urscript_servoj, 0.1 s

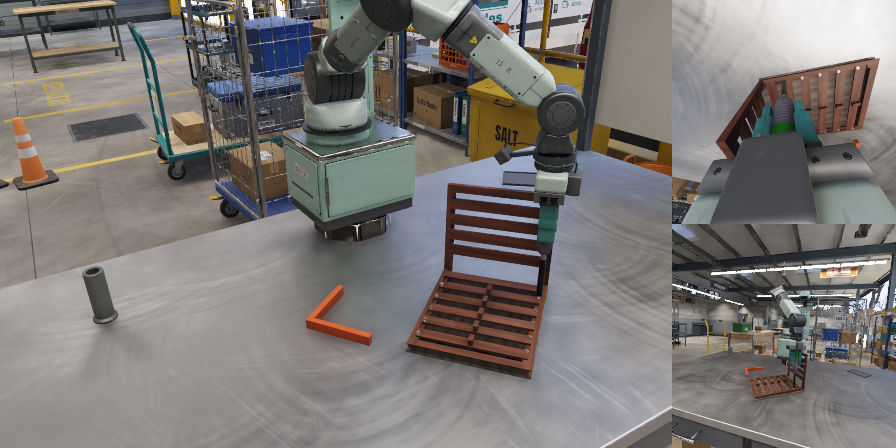R joints 10 54 40 92 -42 50 8, 516 119 165, 1 1 -100, 62 -78 -1, 30. Camera 1164 -625 656, -80 40 -44, 47 88 -6
servoj([0.1815, 0.9393, 0.7068, 1.6054, -0.7381, 0.8661, 0.1402])
rq_move(175)

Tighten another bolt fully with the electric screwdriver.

servoj([0.1764, 0.9362, 0.6996, 1.6110, -0.7459, 0.8605, 0.1490])
rq_move(255)
